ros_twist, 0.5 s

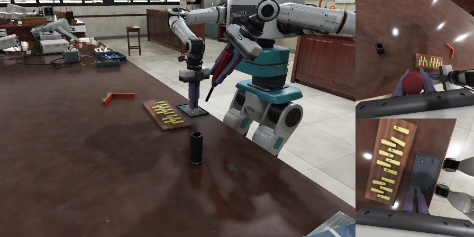R 413 45 48, 0 0 -100, -100 -9 0, 8. L 449 263 240, 36 -42 -83, 8 -88 47, 33. Base. Camera 973 1037 489, -40 -82 -40, -90 44 0

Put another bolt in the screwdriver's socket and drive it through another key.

right_twist: {linear: {x: -0.004, y: 0.003, z: -0.020}, angular: {x: -0.01, y: -0.01, z: -0.15}}
right_gripper: {position: 0.009}
left_twist: {linear: {x: 0.000, y: 0.000, z: 0.000}, angular: {x: 0.00, y: 0.00, z: 0.00}}
left_gripper: {position: 0.000}
cmd_vel: {linear: {x: 0.000, y: 0.000}, angular: {z: 0.000}}
